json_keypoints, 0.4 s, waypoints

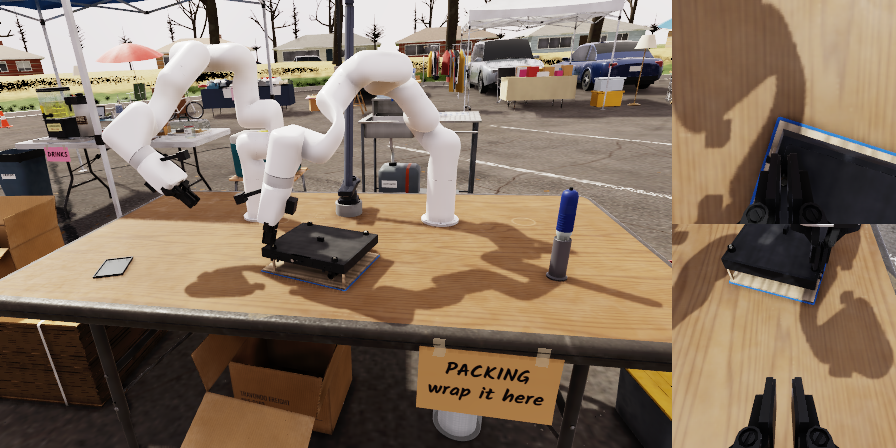R 421 -391 188, -1 71 -71, 100 1 -1, 12. L 483 -135 108, -2 -26 -97, -100 0 2, 5. Camera 1441 247 524, -91 -19 -36, -19 98 -5
{"right": {"points": [421.8, -475.6, 272.7, 404.7, -390.7, 188.1, 436.7, -390.5, 187.9]}, "left": {"points": [485.1, -103.4, 223.9, 470.8, -134.6, 108.3, 495.5, -134.6, 107.8]}}

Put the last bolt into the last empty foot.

{"left": {"points": [483.8, -105.2, 223.3, 471.8, -136.4, 107.6, 491.8, -136.4, 107.2]}}
